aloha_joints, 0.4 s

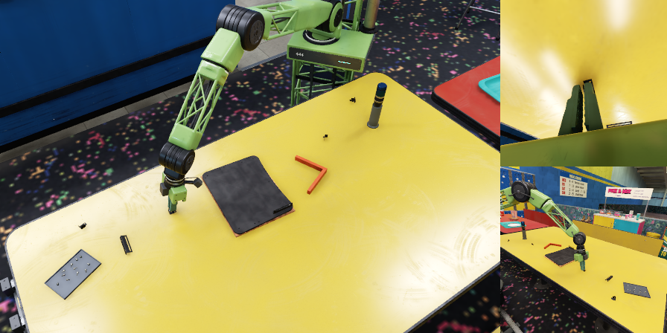R joints 12 65 65 -11 38 -143, 1108 -254 764, 18 -16 -97, 66 75 0, 6. Torso joints 630. Base. Camera 1853 363 1971, -63 -26 -73, -36 93 -3
[0.211, 1.136, 1.134, -0.192, 0.669, -2.490, 0.06, 0.630, 0.000, 0.000, 0.000]

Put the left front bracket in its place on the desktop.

[0.211, 1.136, 1.132, -0.192, 0.671, -2.491, 0.00, 0.630, 0.000, 0.000, 0.000]
